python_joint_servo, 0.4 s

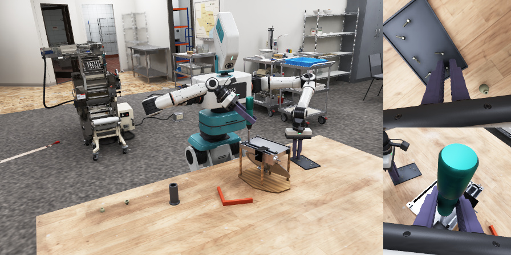R joints 96 61 -73 132 -97 61 32, 456 -92 305, 55 54 -64, 71 -71 0, 30. L joints 98 47 -117 106 -90 68 25, 435 231 18, -1 0 -100, -53 -85 1, 11. Torso joints 301. Base. Camera 1533 -942 768, -85 41 -34, 45 89 -5
right.servo_j([1.673, 1.067, -1.266, 2.301, -1.694, 1.063, 0.558])
right.gripper.move(0.030)
left.servo_j([1.704, 0.829, -2.036, 1.856, -1.577, 1.195, 0.443])
left.gripper.move(0.011)
torso.move(0.301)
base.move(0.000, 0.000, 0.000)

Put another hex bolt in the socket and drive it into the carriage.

right.servo_j([1.661, 1.070, -1.272, 2.306, -1.710, 1.050, 0.559])
right.gripper.move(0.000)
left.servo_j([1.703, 0.828, -2.035, 1.853, -1.577, 1.196, 0.442])
left.gripper.move(0.000)
